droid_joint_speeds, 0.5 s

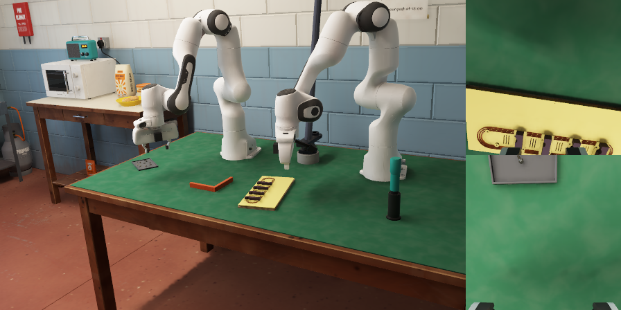R joints -30 0 3 156 0 24 -83, 420 -542 126, 0 0 -100, -84 55 0, 80. L joints 18 3 22 153 2 23 -30, 380 90 122, -1 -3 -100, 93 37 -2, 36. Camera 1935 900 729, -79 -54 -30, -54 84 -7

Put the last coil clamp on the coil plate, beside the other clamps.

[0.00, 0.00, 0.00, 0.00, 0.00, 0.00, 0.00, 0.00, -0.15, -0.49, -0.22, 0.28, 0.51, 0.21, -0.18, 0.51]
